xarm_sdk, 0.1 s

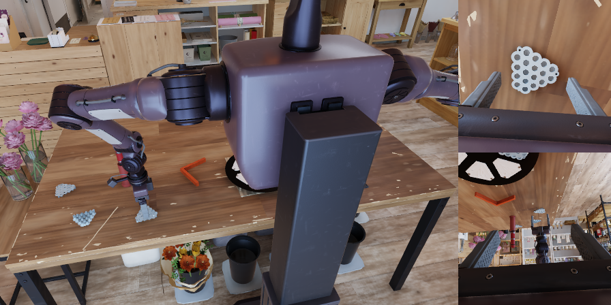R 398 -179 1044, 0 77 -64, -100 0 0, 100. L 381 400 807, -1 0 -100, 99 12 -1, 92. Base. Camera -517 260 1644, 80 -17 -58, -21 -98 -1
right.set_servo_cartesian([397.8, -179.0, 1044.1, -179.6, 50.1, -89.8])
right.set_gripper_position(771)
left.set_servo_cartesian([380.9, 399.6, 807.3, -179.6, 0.0, 96.8])
left.set_gripper_position(709)
base.move(0.0, 0.0, 0.0)

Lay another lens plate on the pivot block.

right.set_servo_cartesian([397.8, -179.2, 1044.1, -179.6, 50.1, -89.7])
left.set_servo_cartesian([382.6, 400.4, 790.3, -179.7, 0.0, 97.3])
base.move(-0.1, 0.0, 0.0)
